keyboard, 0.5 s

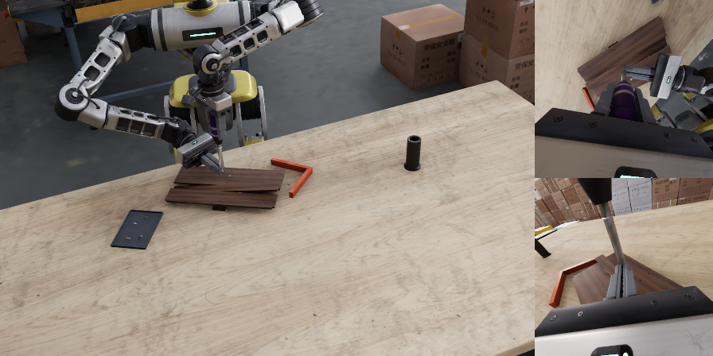R -204 1058 1503, 69 23 -69, -71 0 -71, 2. L -196 930 1496, 0 100 0, -59 0 80, 33. Base. Camera 1139, -4 59 81, 100 7 0

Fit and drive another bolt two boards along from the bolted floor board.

R> x2 L> d1 r1 e3 x18
